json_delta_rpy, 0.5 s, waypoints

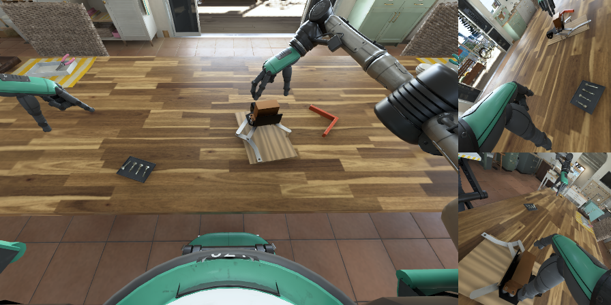R 595 -153 172, -10 2 -99, -18 98 3, 96, tips 15 -10 124, 23 103 125, 7 104 125, -10 40 66, -21 39 60. L 468 453 193, 0 1 -100, -71 71 1, 70, tips 15 12 123, 16 -101 125, 6 -44 74, -10 -41 66, -21 -39 59. Base. Head -1 49. Camera 137 -1 507, 54 -1 -84, -1 -100 0

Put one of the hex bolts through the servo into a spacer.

{"right": {"position": {"x": 0.0, "y": 0.0, "z": 18.0}, "rotation": {"roll": 0.0, "pitch": -0.4, "yaw": 0.0}, "thumb": {"thumb_x": 0.1, "thumb_y": -0.5, "thumb_z": -0.7}, "index": {"index_x": 0.2, "index_y": 2.5, "index_z": -0.4}, "middle": {"middle_x": -0.2, "middle_y": 0.4, "middle_z": 0.0}, "ring": {"ring_x": 0.0, "ring_y": 0.3, "ring_z": -0.6}, "little": {"little_x": 0.0, "little_y": 0.1, "little_z": 0.0}}, "left": {"position": {"x": -0.6, "y": 0.5, "z": -0.6}, "thumb": {"thumb_x": 0.1, "thumb_y": -1.3, "thumb_z": 0.2}, "index": {"index_x": 0.5, "index_y": -4.2, "index_z": -1.5}, "middle": {"middle_x": 0.0, "middle_y": -0.1, "middle_z": 0.5}, "ring": {"ring_x": 0.0, "ring_y": 0.0, "ring_z": 0.1}, "little": {"little_x": 0.4, "little_y": -0.2, "little_z": -0.6}}, "base": {"forward": 0.0, "left": -0.2, "turn_left": 0.0}}
